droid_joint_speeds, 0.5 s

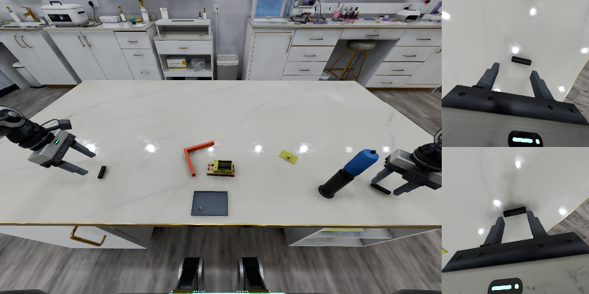R joints 84 86 -106 84 -86 70 -140, 347 -543 795, -4 3 -100, -69 -73 0, 48. L joints 96 76 -119 74 -60 66 -89, 424 471 816, 8 -33 -94, -98 -21 -1, 66. Torso joints 366. Base. Head 0 48. Camera 119 0 1237, 67 0 -74, 0 -100 0

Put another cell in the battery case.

[-0.19, -0.59, 0.01, -1.16, 0.62, 0.57, -0.67, 0.44, 0.00, 0.00, 0.00, 0.00, 0.00, 0.00, 0.00, 0.40, 0.000, 0.000, 0.000, 0.000, 0.00, 0.00]
